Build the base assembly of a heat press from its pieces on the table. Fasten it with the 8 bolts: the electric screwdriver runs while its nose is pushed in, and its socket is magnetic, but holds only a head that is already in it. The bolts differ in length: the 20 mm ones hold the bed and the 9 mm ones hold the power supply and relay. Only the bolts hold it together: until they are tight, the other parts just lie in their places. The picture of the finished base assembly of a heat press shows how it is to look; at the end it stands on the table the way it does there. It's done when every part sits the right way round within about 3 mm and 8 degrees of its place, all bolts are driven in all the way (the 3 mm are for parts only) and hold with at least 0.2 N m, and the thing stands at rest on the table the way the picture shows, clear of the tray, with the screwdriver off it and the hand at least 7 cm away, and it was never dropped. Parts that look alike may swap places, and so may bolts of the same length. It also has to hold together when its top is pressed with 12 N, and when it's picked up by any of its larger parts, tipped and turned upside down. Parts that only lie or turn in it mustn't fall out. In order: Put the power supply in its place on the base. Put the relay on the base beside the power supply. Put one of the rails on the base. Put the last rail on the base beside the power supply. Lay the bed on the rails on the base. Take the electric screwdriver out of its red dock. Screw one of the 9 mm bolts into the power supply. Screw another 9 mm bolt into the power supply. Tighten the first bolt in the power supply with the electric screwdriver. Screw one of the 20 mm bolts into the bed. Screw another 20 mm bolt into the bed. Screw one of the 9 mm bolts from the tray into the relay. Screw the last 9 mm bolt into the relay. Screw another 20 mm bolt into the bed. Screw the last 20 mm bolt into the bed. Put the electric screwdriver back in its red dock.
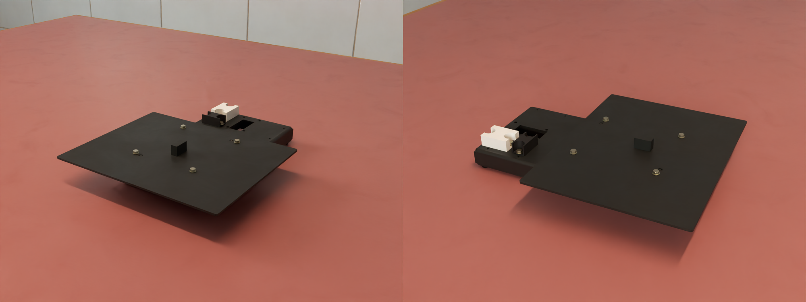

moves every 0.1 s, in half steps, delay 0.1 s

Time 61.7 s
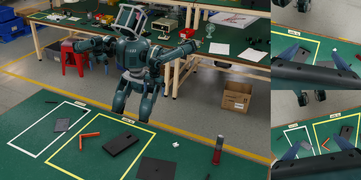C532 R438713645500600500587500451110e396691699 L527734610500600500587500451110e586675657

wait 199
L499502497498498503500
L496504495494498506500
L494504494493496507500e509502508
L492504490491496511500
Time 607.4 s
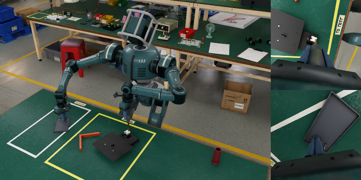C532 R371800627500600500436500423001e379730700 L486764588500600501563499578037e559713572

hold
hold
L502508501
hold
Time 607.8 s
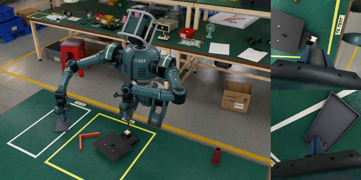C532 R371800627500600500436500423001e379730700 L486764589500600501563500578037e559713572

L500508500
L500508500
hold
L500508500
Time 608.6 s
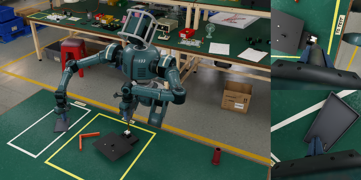C532 R371800627500600500436500423001e379730700 L486765589500600501563500578037e559713572

L500508500
hold
hold
L500508500
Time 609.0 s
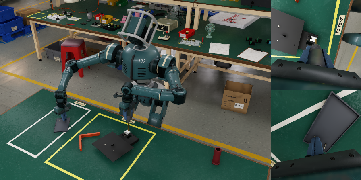C532 R371800627500600500436500423001e379730700 L486765589500600501563500578037e559713572

hold
L500510500
hold
L500508500
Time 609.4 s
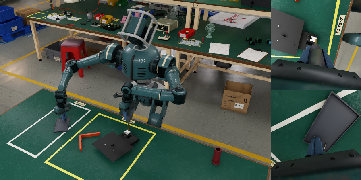C532 R371800627500600500436500423001e379730700 L486765589500600501563500578037e559713572

hold
hold
L500508500
hold
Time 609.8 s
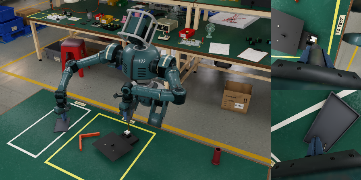C532 R371800627500600500436500423001e379730700 L486765589500600501563499578037e559713572

L502510501
hold
hold
L500508500
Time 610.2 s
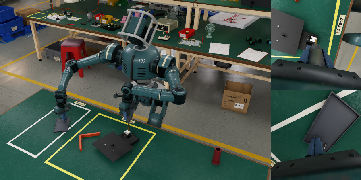C532 R371800627500600500436500423001e379730700 L486765589500600501563500578037e559713572

hold
hold
hold
hold
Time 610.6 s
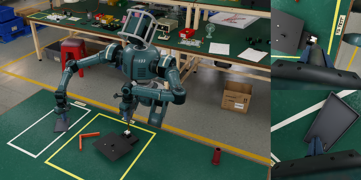C532 R371800627500600500436500423001e379730700 L486765589500600501563500578037e559713572

hold
hold
hold
hold
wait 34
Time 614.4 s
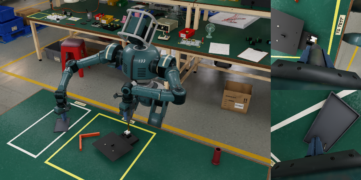C532 R371800627500600500436500423001e379730700 L486765589500600501563500578037e559713572

hold
hold
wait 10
R500498500
R500492500 L500502500
